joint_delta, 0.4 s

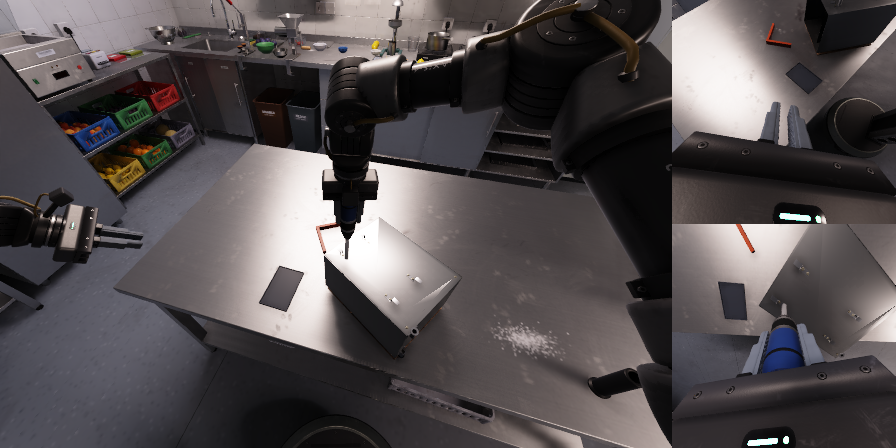R joints 113 0 -115 84 -67 25 -6, 548 -31 1107, 1 0 -100, 0 -100 0, 37. L joints 96 82 -106 96 -42 32 -140, 506 458 1078, 36 -65 -67, -93 -33 -19, 12. Torso joints 835. Base. Camera 129 0 1531, 68 0 -73, -1 -100 0

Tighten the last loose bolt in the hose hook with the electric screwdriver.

R495500499500503496500464 L500499500498498501500500 B500500500
